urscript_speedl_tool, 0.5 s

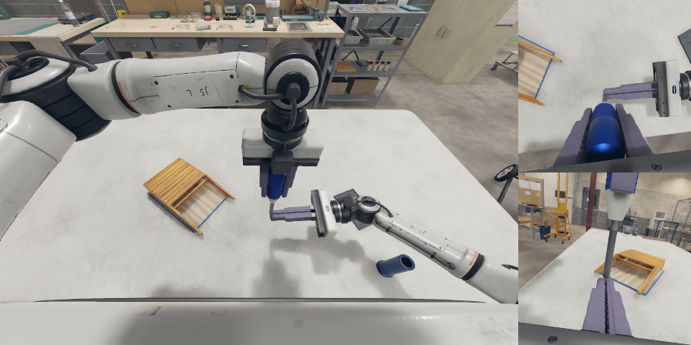R 45 491 219, -98 18 1, 1 0 100, 2. L 35 349 218, -1 100 0, 100 1 -1, 37. Base. Head 0 52. Camera 606, 0 79 62, 100 0 0

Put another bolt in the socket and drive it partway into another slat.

speedl(in_tool([0.000, 0.000, 0.000, 0.00, 0.00, 0.00]), a=5) # right
rq_move(255) # right
speedl(in_tool([-0.005, -0.007, 0.000, 0.00, 0.00, 0.00]), a=5) # left
rq_move(255) # left
set_base([0.000, 0.000, 0.000])
set_head([0.00, 0.00])
